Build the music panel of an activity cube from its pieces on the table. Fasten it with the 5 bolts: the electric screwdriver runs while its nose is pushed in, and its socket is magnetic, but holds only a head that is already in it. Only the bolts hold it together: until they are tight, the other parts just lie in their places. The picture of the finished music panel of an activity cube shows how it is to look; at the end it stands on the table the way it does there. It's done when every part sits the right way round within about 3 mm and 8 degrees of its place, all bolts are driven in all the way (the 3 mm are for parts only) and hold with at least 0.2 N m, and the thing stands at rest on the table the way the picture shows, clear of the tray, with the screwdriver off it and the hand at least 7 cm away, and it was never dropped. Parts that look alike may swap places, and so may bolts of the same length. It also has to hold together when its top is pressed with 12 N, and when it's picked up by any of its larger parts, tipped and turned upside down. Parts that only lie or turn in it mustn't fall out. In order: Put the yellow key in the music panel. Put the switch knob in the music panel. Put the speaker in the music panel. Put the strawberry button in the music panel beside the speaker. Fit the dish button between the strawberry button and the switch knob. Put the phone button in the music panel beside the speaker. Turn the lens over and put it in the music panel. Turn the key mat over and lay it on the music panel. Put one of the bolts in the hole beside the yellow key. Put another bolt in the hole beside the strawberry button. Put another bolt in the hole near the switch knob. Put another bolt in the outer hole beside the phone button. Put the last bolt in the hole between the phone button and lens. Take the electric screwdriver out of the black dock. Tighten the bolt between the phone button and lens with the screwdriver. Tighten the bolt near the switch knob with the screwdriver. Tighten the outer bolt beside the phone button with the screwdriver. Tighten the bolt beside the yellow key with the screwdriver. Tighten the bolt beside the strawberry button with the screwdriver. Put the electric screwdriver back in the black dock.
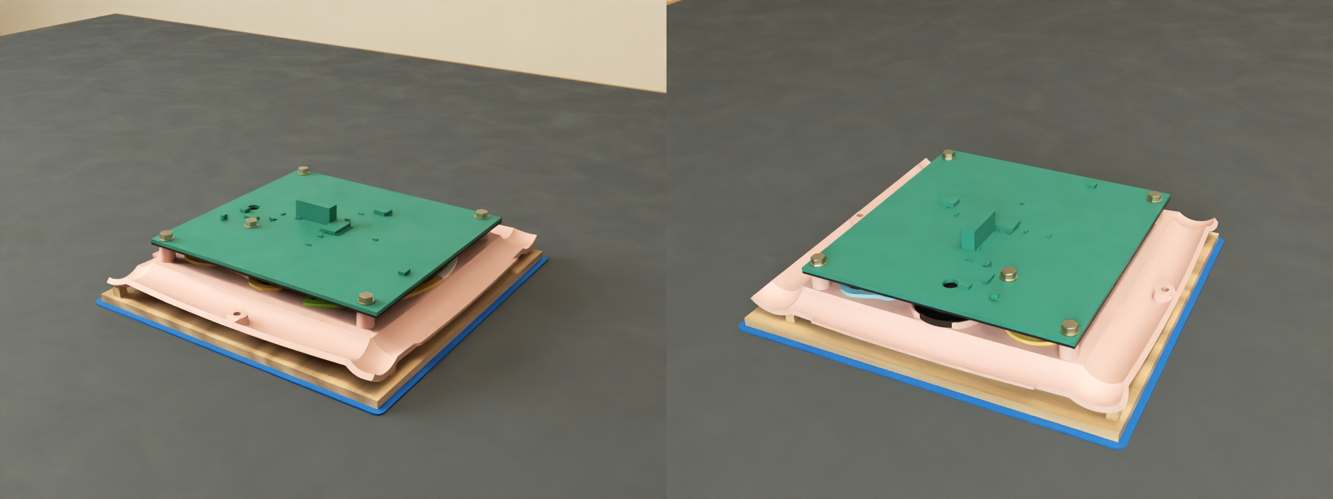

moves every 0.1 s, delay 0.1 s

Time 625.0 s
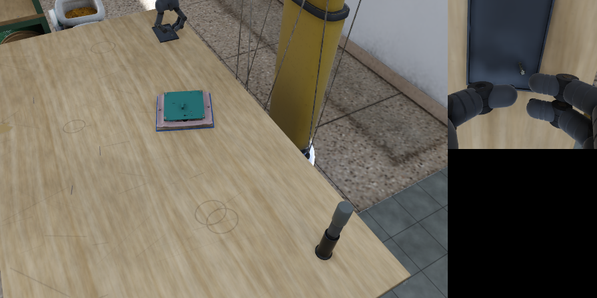C548 R438721640508600504586491550010t500483658i515516660m485516660e407565717

hold
hold
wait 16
R501499500
R500505501e505507506
R500512502e509515509
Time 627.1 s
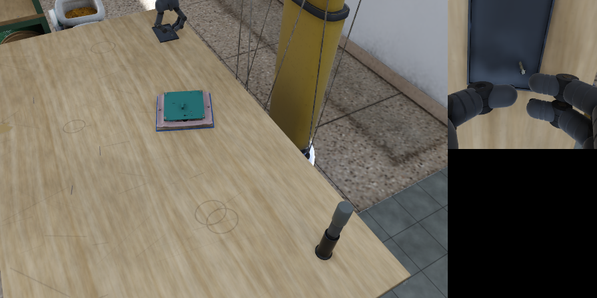C548 R438721640508600504587491549010t500483658i515516660m485516660e407565717

R501514503e511517511
R501512503e510515510
R501510502500501501500e508512509
R501507501
R502503500e505504505
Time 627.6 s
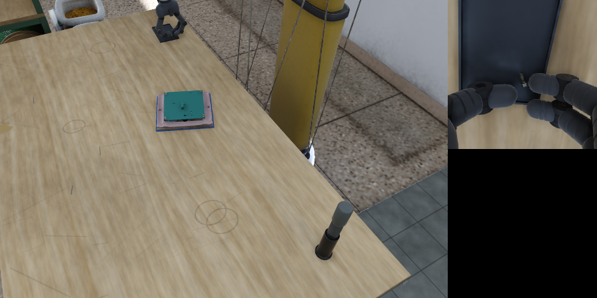C548 R437728641508600504587491549010t500483658i515516660m485516660e411574720

R501500499
hold
hold
hold
hold
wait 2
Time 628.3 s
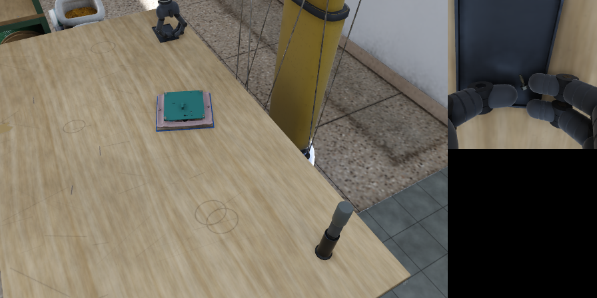C548 R437729641508600504587491549010t500483658i515516660m485516660e412575721

R501499501
R500498502
hold
hold
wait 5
R501500500
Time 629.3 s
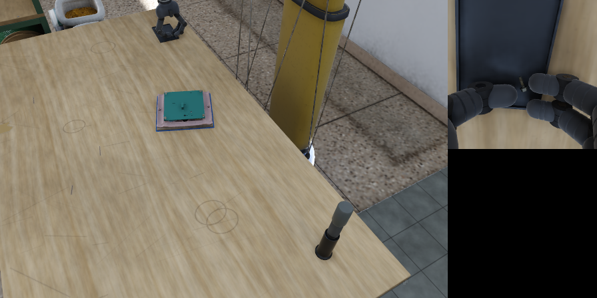C548 R437729642508600504587491549010t500483658i515516660m485516660e412574721

R501501500
hold
R501500499
R501501499
hold
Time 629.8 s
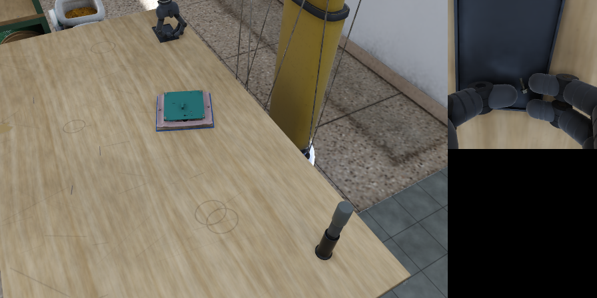C548 R437730642508600504587491549010t500483658i515516660m485516660e412575721

R501498500
Rt500500501
hold
R502499499
hold
hold
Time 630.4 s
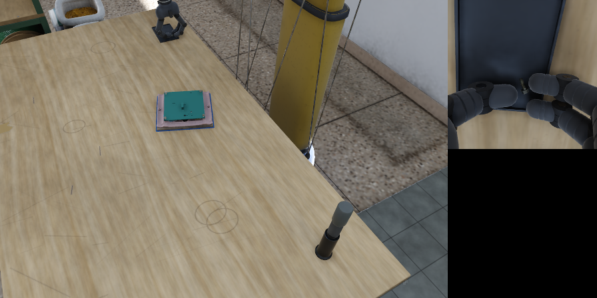C548 R437730642508600504587491549009t500483659i515516660m485516660e412575721

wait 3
Rt500505500i500495500m500495500
hold
Ri500495500m500495500
Rt500504500i500495500m500495500
Ri500495500m500495500
